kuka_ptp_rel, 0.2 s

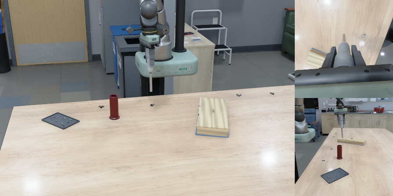R joints 56 17 44 113 -13 51 75, 468 -135 262, 7 1 -100, -98 -16 -7, 35. Torso joints 516. Base. Camera 2038 -454 771, -90 18 -39, 19 98 0

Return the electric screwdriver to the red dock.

PTP_REL {A1 0.19, A2 0.42, A3 -2.80, A4 -2.03, A5 0.45, A6 1.56, A7 4.15}
GRIP(0.2)
